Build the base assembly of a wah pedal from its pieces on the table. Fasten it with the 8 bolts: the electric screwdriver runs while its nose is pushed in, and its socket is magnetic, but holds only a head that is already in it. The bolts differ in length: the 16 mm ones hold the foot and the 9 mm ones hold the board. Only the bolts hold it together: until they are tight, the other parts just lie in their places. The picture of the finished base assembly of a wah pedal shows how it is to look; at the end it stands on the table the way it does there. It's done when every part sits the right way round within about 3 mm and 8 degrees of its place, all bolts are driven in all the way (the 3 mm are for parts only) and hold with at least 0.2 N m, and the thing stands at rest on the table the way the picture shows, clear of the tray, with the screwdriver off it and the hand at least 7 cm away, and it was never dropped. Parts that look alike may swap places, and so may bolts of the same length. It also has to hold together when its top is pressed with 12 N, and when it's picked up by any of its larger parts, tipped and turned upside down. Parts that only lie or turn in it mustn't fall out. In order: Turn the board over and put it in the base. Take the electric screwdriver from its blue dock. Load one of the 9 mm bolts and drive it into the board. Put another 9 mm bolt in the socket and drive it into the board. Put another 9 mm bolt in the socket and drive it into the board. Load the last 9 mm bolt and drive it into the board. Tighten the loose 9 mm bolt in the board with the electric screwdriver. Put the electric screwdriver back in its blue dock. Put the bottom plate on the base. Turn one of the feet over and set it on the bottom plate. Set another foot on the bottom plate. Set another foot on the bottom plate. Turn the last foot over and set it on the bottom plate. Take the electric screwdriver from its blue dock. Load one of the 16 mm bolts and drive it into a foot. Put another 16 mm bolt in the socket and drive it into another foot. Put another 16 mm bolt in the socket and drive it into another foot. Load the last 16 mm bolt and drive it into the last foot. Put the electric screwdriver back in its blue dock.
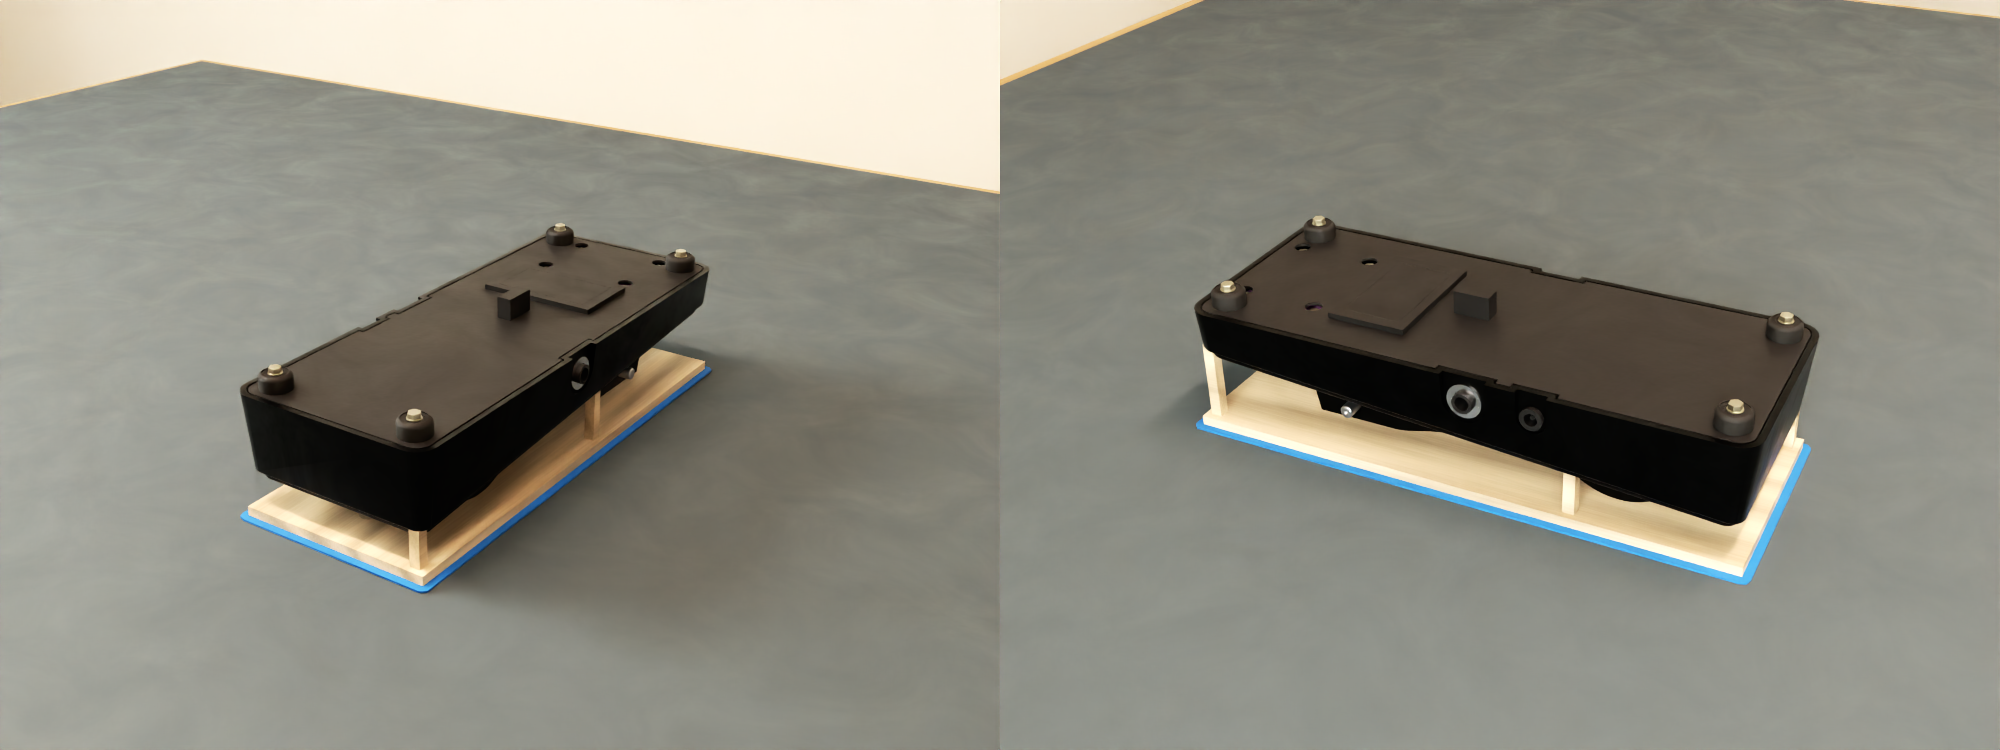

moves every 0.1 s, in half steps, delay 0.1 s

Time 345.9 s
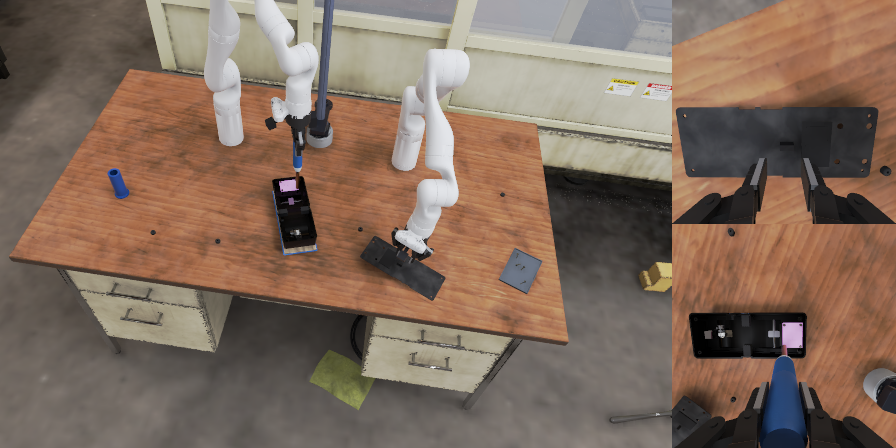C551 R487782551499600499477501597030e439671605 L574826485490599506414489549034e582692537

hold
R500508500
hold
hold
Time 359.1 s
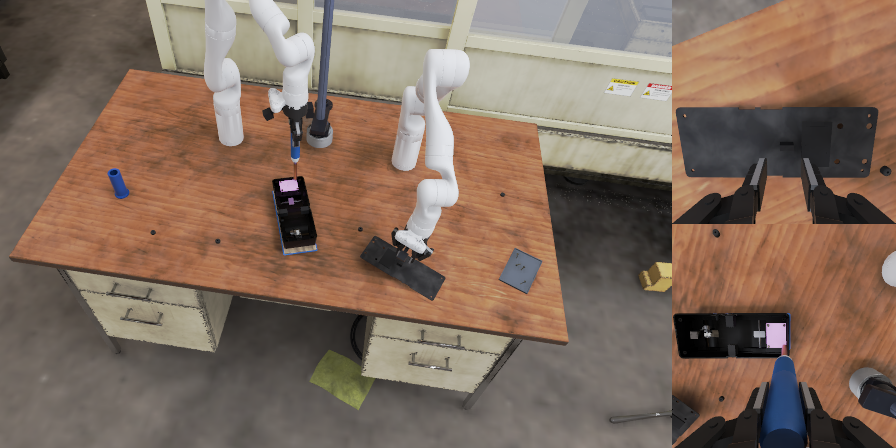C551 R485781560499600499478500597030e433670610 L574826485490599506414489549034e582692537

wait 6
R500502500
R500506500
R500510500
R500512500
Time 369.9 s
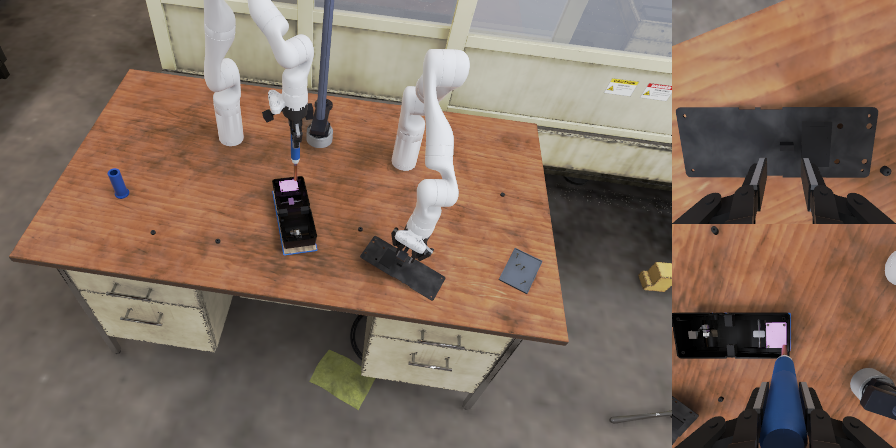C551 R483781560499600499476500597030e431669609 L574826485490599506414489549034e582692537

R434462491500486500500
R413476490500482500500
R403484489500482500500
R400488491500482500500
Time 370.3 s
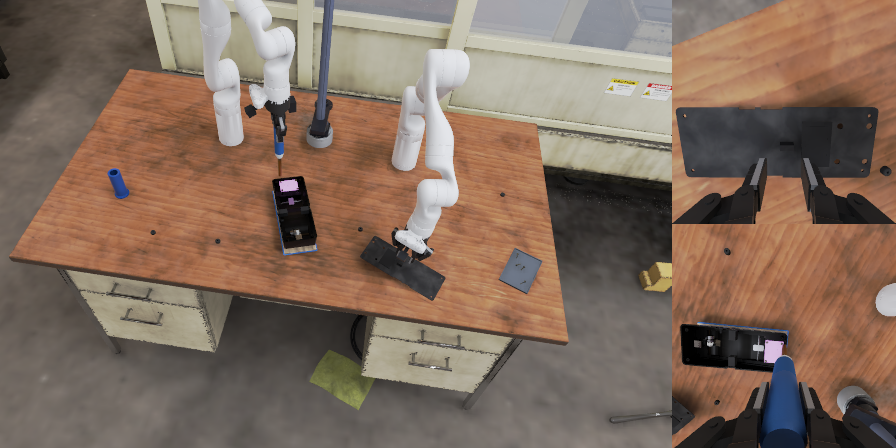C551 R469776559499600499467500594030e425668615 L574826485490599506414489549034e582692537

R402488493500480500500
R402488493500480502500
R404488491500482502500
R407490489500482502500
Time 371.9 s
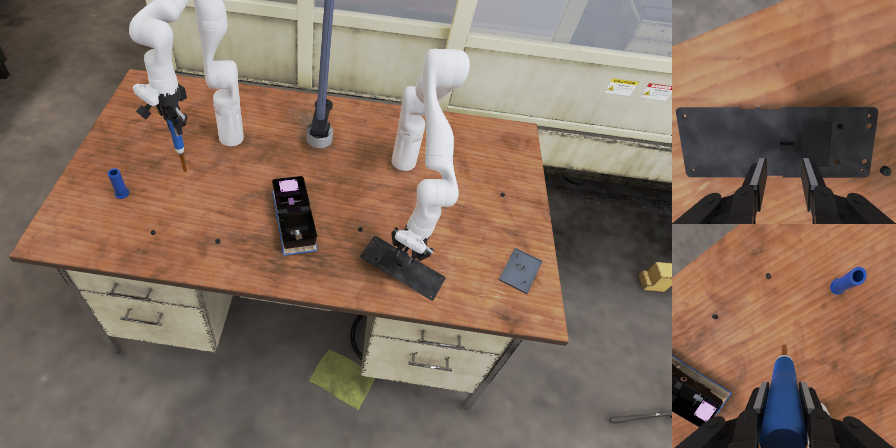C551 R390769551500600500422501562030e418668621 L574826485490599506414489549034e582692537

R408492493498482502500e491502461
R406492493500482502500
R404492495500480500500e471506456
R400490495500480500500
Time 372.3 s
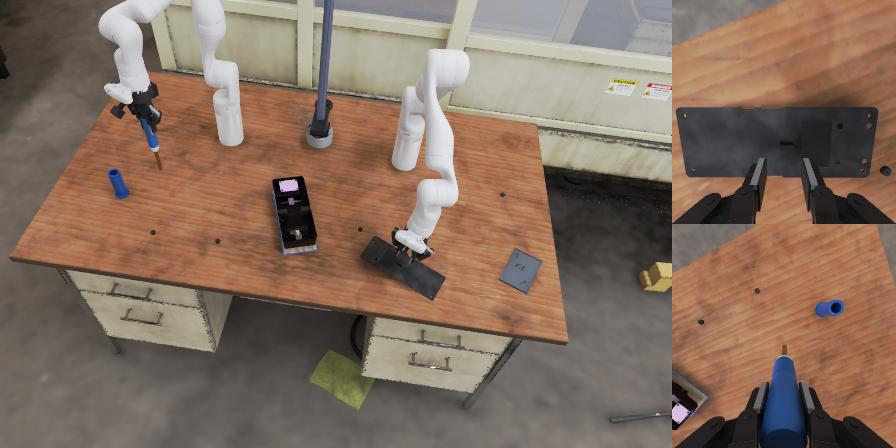C551 R373768550500600500415500553030e417668615 L574826485490599506414489549034e582692537

R394490492498480500500
R392492492498480500500
R400494493500480502500
R408496493500482502500
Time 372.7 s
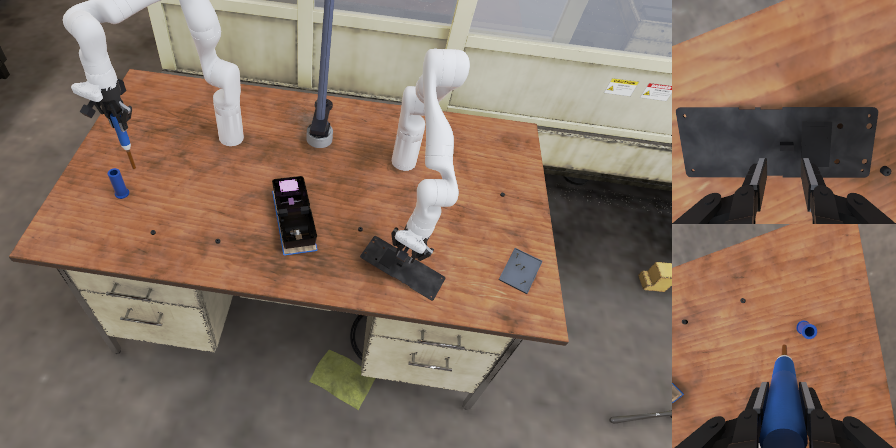C551 R349766549500600499407501538030e406671601 L574826485490599506414489549034e582692537

R426500495500486500500
R446504498500490502500
R468510500500492502500
R484510499
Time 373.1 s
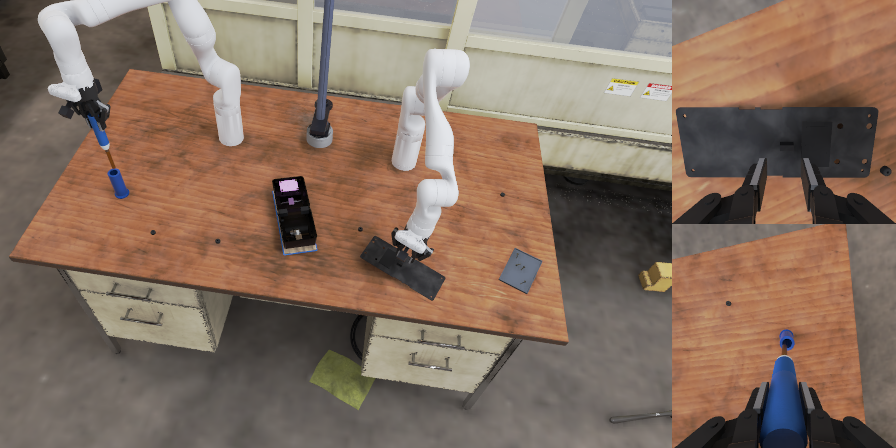C551 R337767548500600499405500530030e399674594 L574826485490599506414489549034e582692537

hold
hold
hold
hold
hold
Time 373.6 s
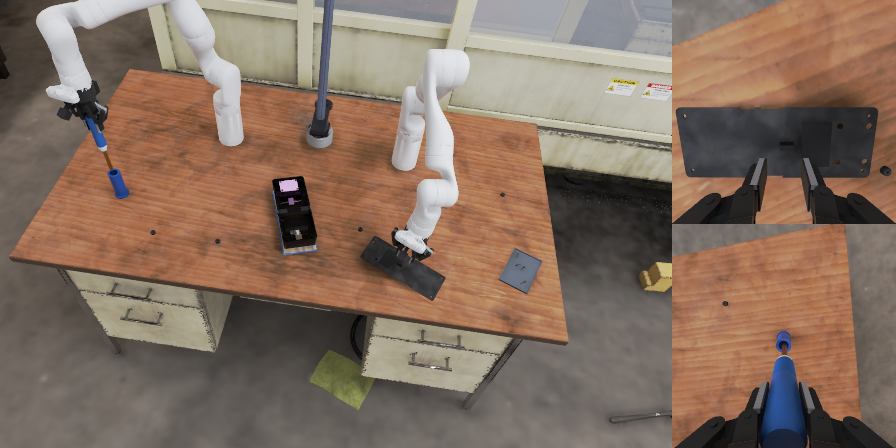C551 R336768548500600499404500529030e399674594 L574826485490599506414489549034e582692537

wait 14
R500500500
R502506500
R502516502
R502524502500500498500
R502526502
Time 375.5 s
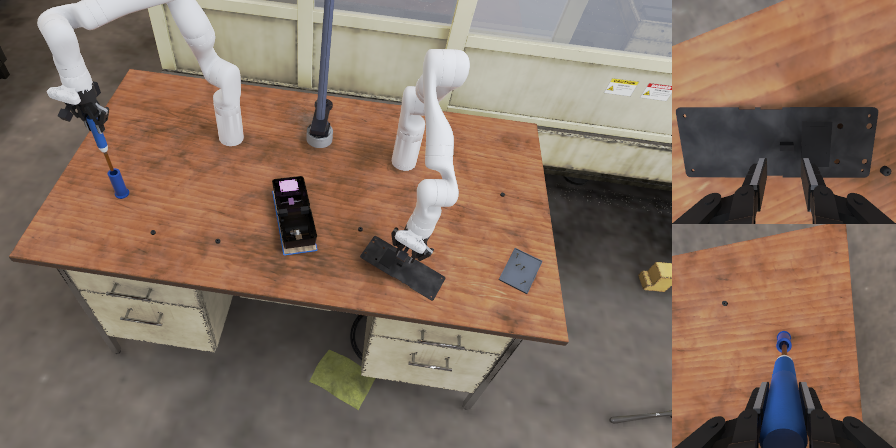C551 R337770548500600499404500529030e399674594 L574826485490599506414489549034e582692537

R500534500
R500542498
R500550498
R500552500
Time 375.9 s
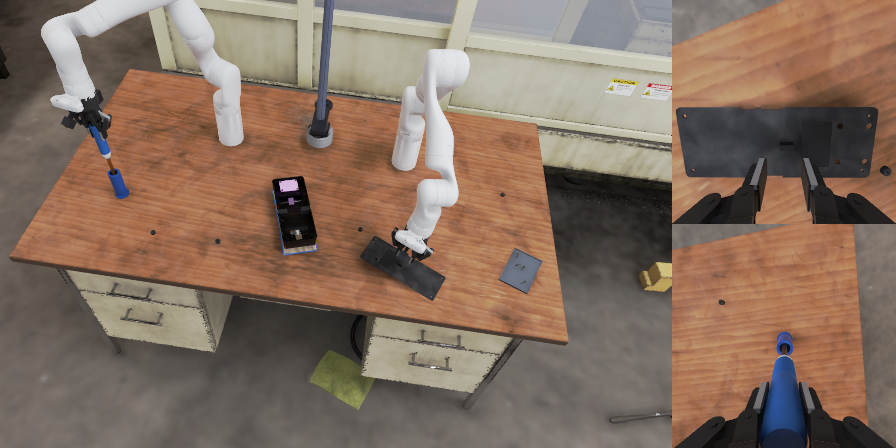C551 R337779548501600499404501529030e397675591 L574826485490599506414489549034e582692537

R498554500
R500556502
R500546502
R502534502
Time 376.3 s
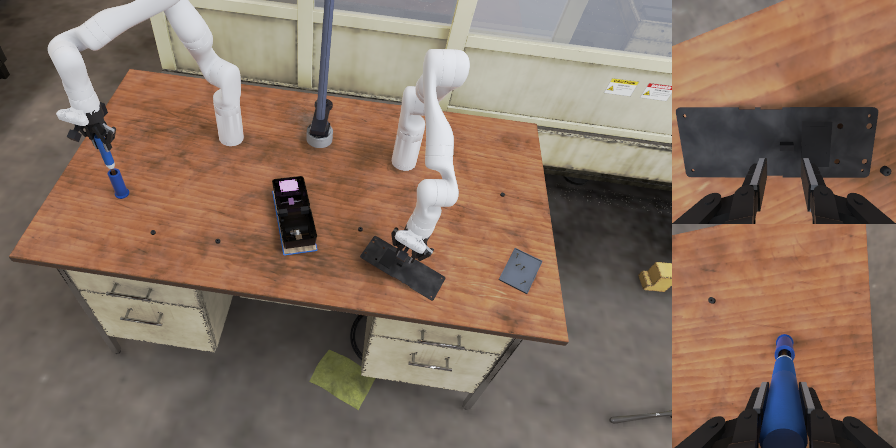C551 R337791548501600500404501529030e394677588 L574826485490599506414489549034e582692537

R502526500
R502520498
R500512498
hold
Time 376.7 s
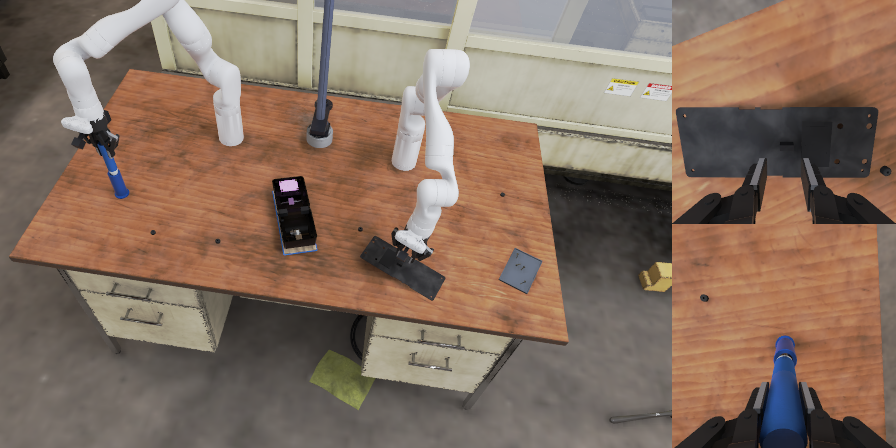C551 R337796548501600499404501529030e394678587 L574826485490599506414489549034e582692537

hold
hold
hold
hold
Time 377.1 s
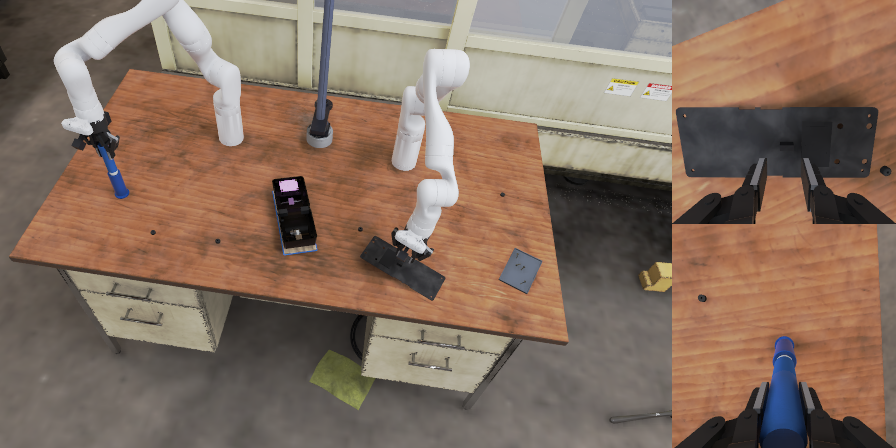C551 R337796548500600500404501529030e393678587 L574826485490599506414489549034e582692537

hold
R502500500498500500520
hold
hold
hold
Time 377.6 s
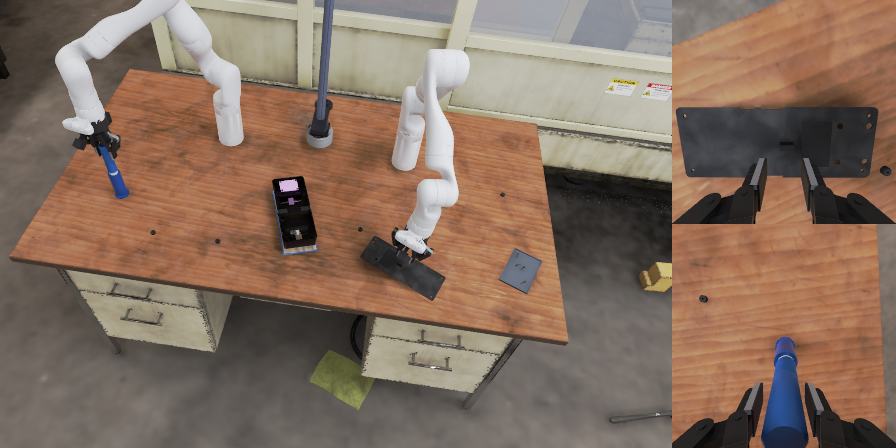C551 R337796548500600499404501529049e394678587 L574826485490599506414489549034e582692537

hold
hold
hold
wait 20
L498508500
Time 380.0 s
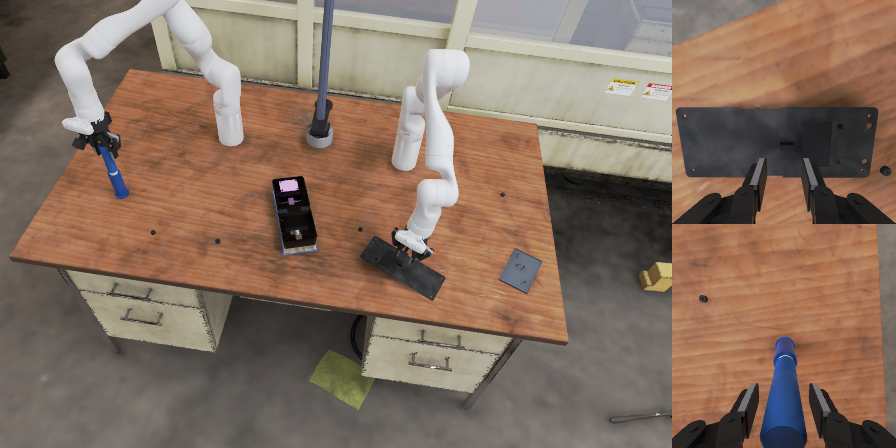C551 R337796548500600499404501529050e394678587 L574826485490599506414489549034e582692537

L494522502
L492536503
L492540503
L494534502
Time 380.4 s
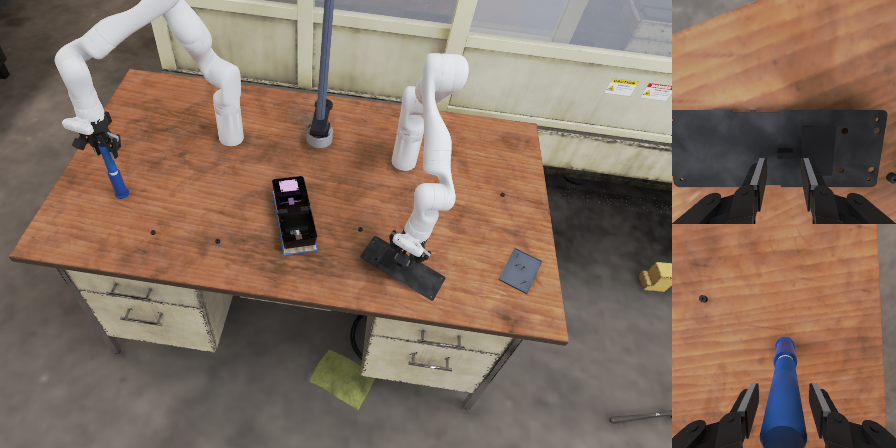C551 R337796548500600499404501529050e394678587 L573832485490599506414489549034e582695533

L496528502
L498516502
L498506500
hold
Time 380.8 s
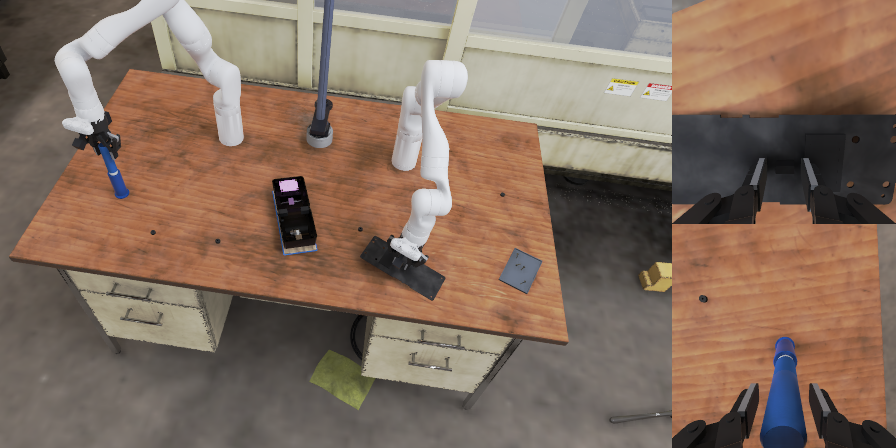C551 R337796548500600499404501529050e394678587 L572836485490599506414489549034e581697532

L500500500
L500500500498500502466
hold
L500500500500500500500
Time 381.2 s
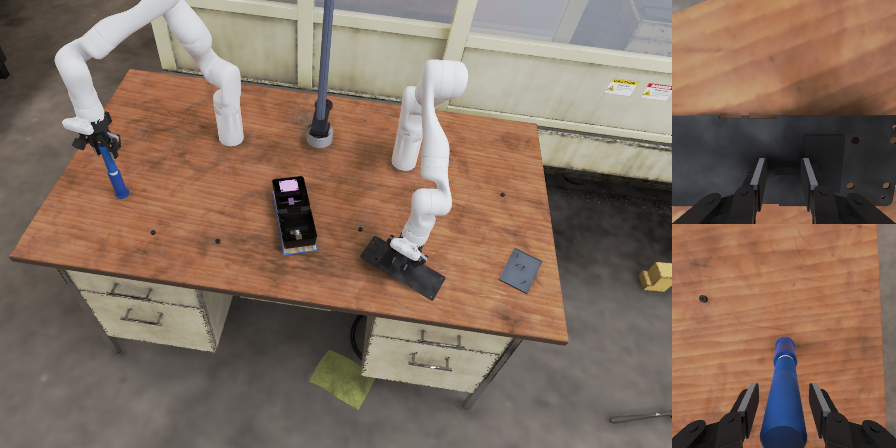C551 R337796548500600499404501529050e394678587 L572836485490599505414489550017e582697532

hold
hold
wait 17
R500494500 L502496500
R500478500 L500478502
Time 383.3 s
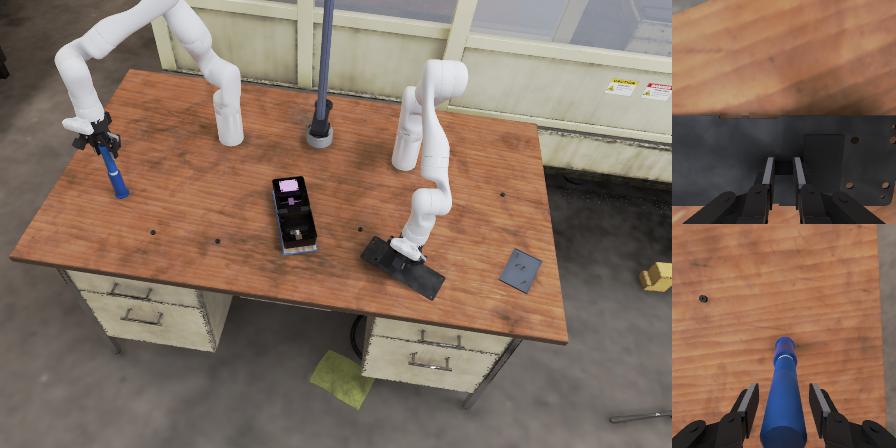C551 R337796548501600499404501529050e394678587 L572836485490599505414489549017e582697532

R500454500 L494458506
R500430494 L475434508496506500500
R499420484500502498503 L454432523498514498500
R499424464500504498503 L433438533496518498500
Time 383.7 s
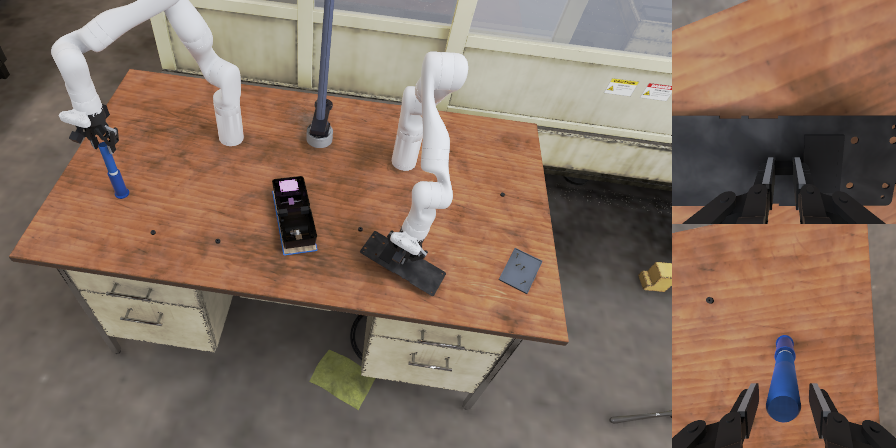C551 R337785547500600498404501529050e397676591 L569827487490599505415489552017e580690539

R498444448502506500496 L423450543498522498500
R501474430502506500500 L416462546496524498500
R507508424502510498490 L412470546496524498500
R523540425502512498500 L409478546496524498500
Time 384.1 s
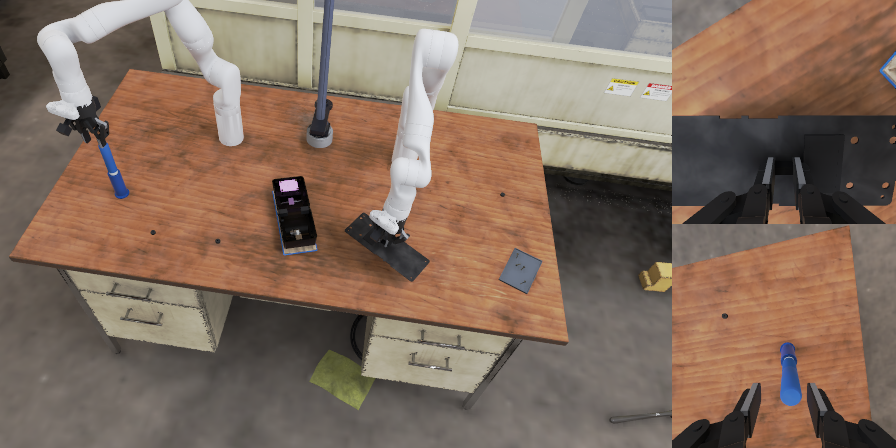C551 R337776536500600499406501534042e395679584 L553817496493600504424492565017e572684549

R539562433500512500497 L410482546498524500500
R548576445500512500500 L412486548498524500500
R551582456500514500496 L412490550498524498500
R555584464500512500500 L408492550496524498500
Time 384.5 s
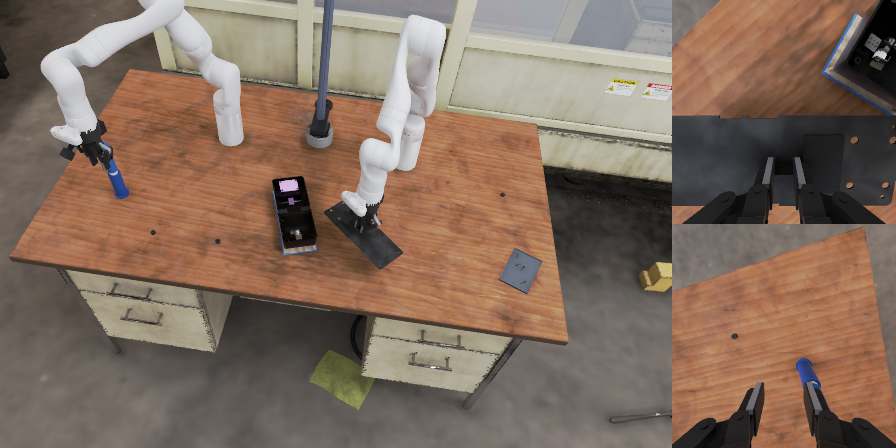C551 R343786524501600499409501541039e396682577 L537815504494600503435494576017e566682554

R556584468500512502497 L408496548496524498500
R554586472500512502500 L408496550498524498500
R556586472498512500497 L406498549498524498500e446506520
R556584472498512500500 L408498550498524498500
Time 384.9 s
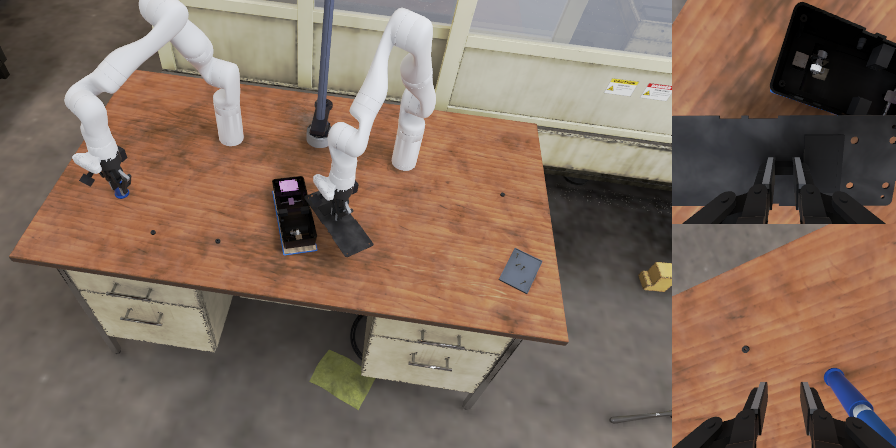C551 R355804517500600500413500549033e400686569 L518814514496600502449497586017e558682558

R558584472500510502496e528528452 L408500548496524498500
R554584476500510502500 L410500548496524498500
R546578479500510500500 L414504548498524498500
R533566484498508500500 L427512543498520498500
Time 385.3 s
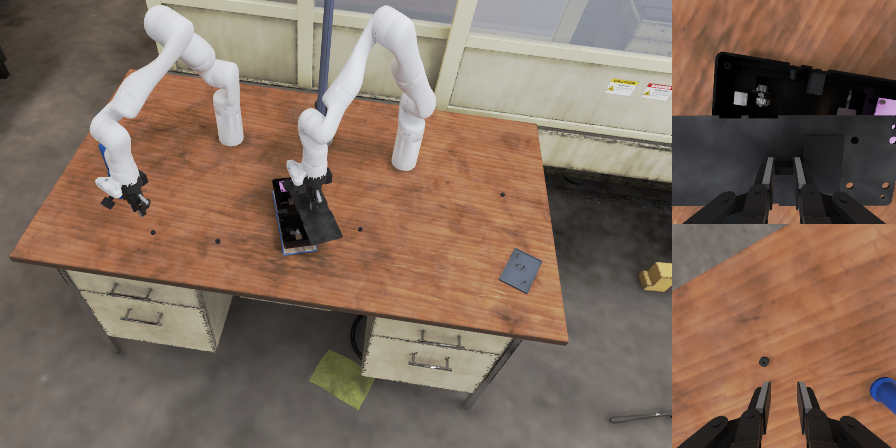C551 R368824511500600500418500557026e405694557 L496814526499600500467500594017e544685563

R525554488498504500500 L441520534498516500500
R512538495500504500500 L460526523500510500500
R508524497500502500500 L477526510500506500500
R504510498 L492524505
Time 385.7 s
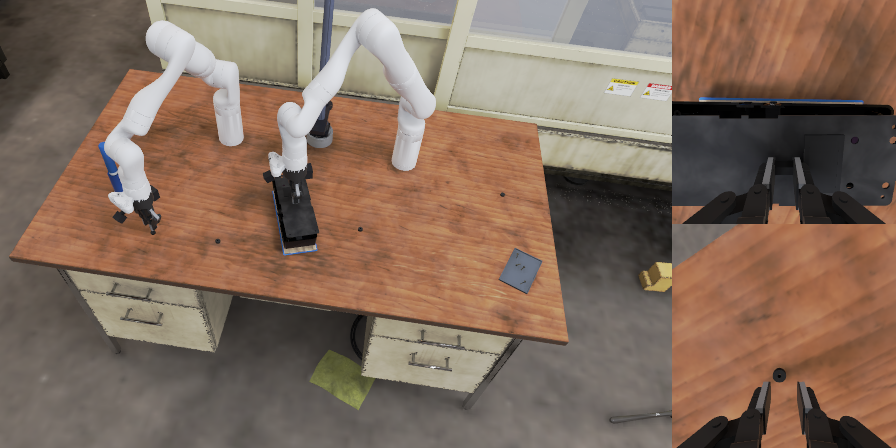C551 R372834509500600500420500560026e405698552 L486818532500600499476501597017e538688563

L498518502
R498500500 L500508500
hold
hold
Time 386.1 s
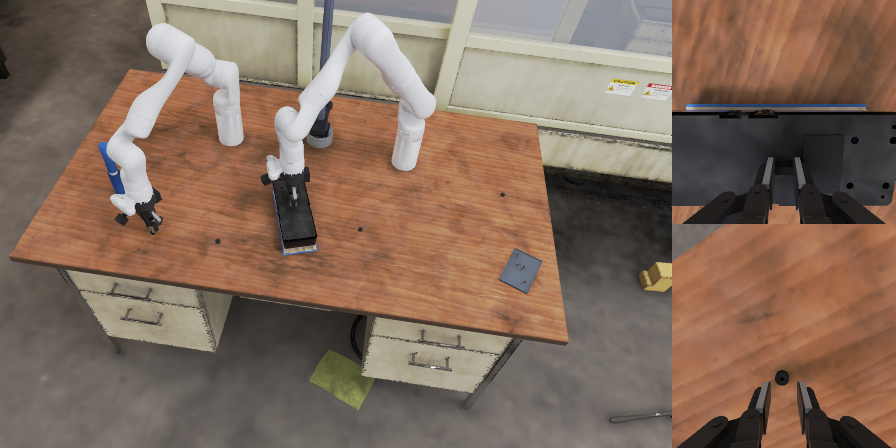C551 R373835509500600500420500560026e405698552 L485822532500600499478501597017e535690562

hold
hold
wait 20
L502500498498500502500
L502502498496500504500
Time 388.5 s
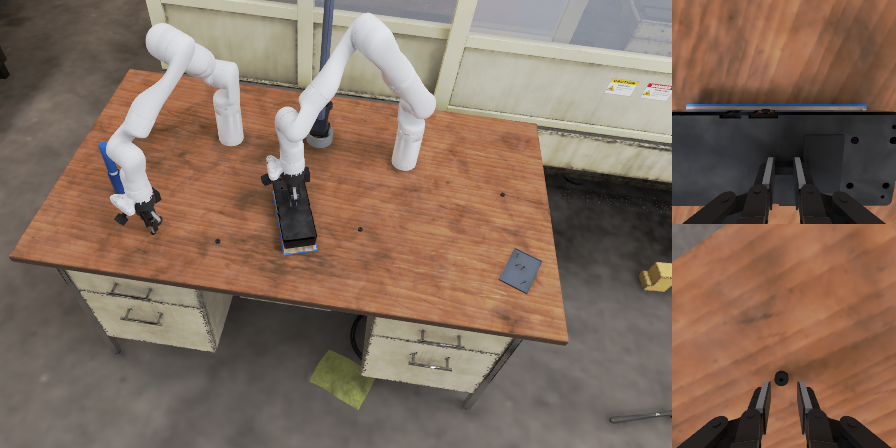C551 R372835509500600500420500560026e405698552 L485822532499600499477501597017e535690562

hold
L500500500498500502500
hold
L500502502
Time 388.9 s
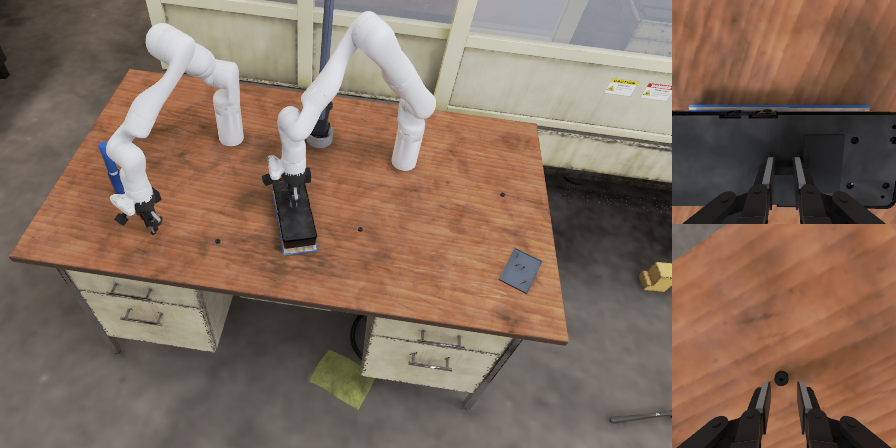C551 R372835509500600500420500560026e405698552 L485823532498600497477502597017e536689562

L500502502
L500504504
hold
L500500504500500500500
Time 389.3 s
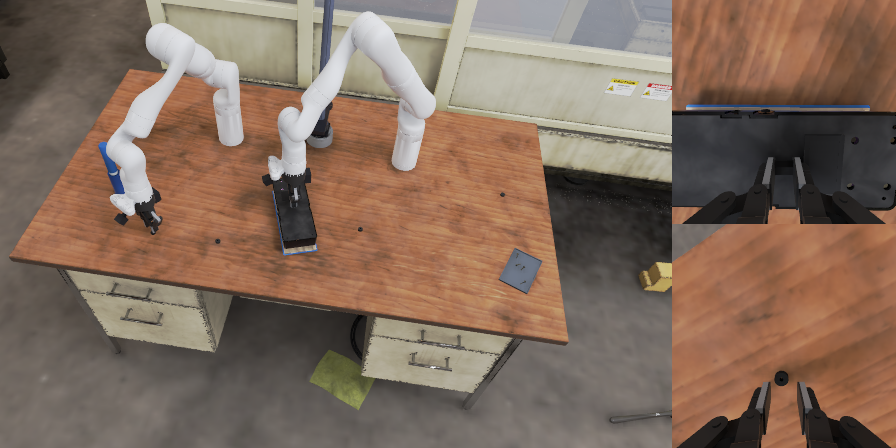C551 R372835509500600500420500560026e405698552 L485824532498600497477502597017e535689562

L500500504502500500500
L500500502
L502500502
L504502502
